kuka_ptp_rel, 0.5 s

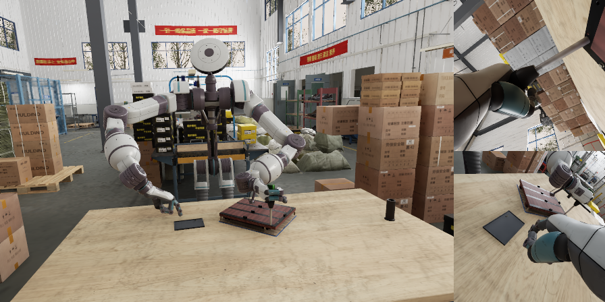R joints 86 45 -110 70 -45 61 79, 666 -288 100, 0 0 -100, -26 97 0, 0, tips 44 95 117, 40 136 149, 8 50 80. L joints 52 34 -79 92 -41 -91 18, 737 268 194, 36 93 1, -93 36 -9, 0, tips 48 -77 128, 30 -50 82, 8 -50 81. Torso joints 567. Base. Camera 1887 -155 630, -97 13 -19, 14 99 -3

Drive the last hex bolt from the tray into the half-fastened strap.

L: SET_index({index_x 0.9, index_y 0.6, index_z 0.5})
